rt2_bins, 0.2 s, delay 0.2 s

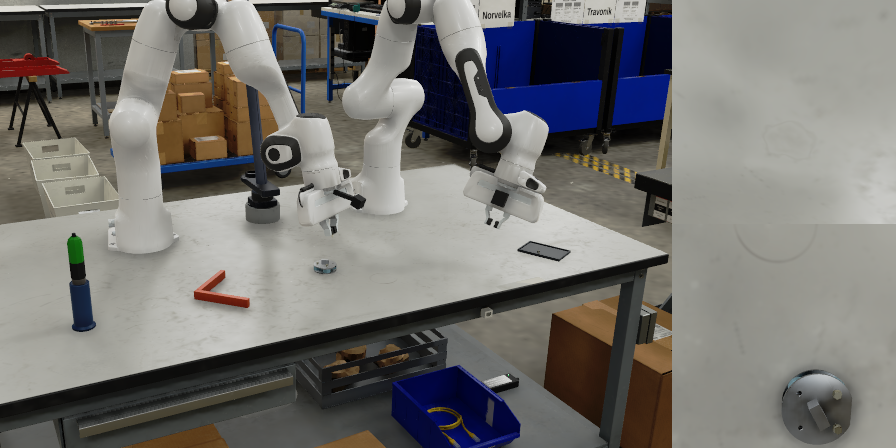R 403 21 97, 20 10 -97, 52 -86 1, 6. L 519 426 93, 0 -38 -93, 80 56 -23, 11. Camera 1992 -768 749, -84 42 -34, 45 89 1

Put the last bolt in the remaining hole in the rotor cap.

0 126 126 122 128 123 100 254 138 156 123 151 130 143 220
